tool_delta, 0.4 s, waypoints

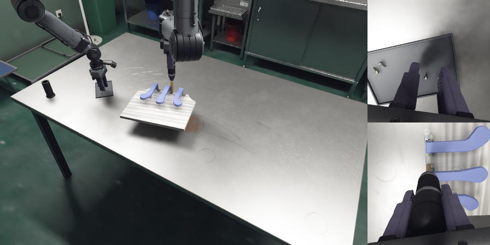R -54 649 1111, -1 100 0, -15 0 -99, 36. L -435 860 1221, 7 100 -1, -14 0 -99, 28. Base. Camera 900, 1 68 74, 100 -1 0

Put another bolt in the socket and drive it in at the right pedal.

R500501504500500499464 L499500500500500500500 B500500500
